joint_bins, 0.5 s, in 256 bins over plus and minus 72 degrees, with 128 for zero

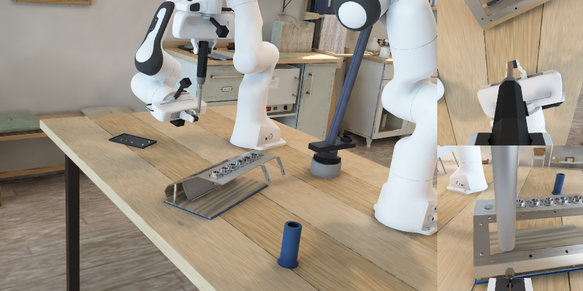R joints -61 24 57 146 57 70 28, 416 -199 172, -25 94 -22, 97 26 0, 2. L joints 4 30 68 89 -28 80 -16, 410 -181 391, 0 -1 -100, 100 0 0, 28. Camera 1229 1119 595, -54 -78 -31, -83 55 8

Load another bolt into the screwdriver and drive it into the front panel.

126 129 131 129 128 126 129 1 128 128 128 128 128 128 128 0
